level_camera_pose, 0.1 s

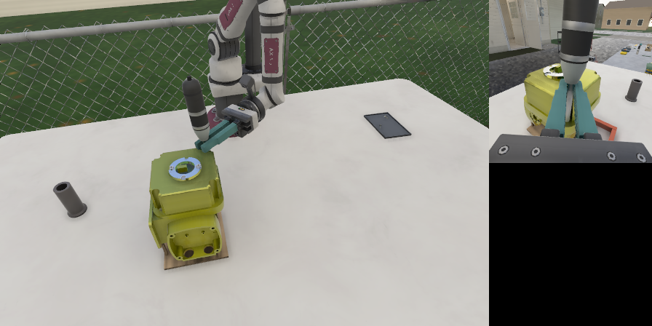R -101 354 473, -66 8 -74, -74 7 67, 10. Camera 561, -2 65 76, 100 4 0
R475589368434508426426507567010

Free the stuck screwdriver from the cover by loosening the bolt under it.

R474589368433508426426506567000
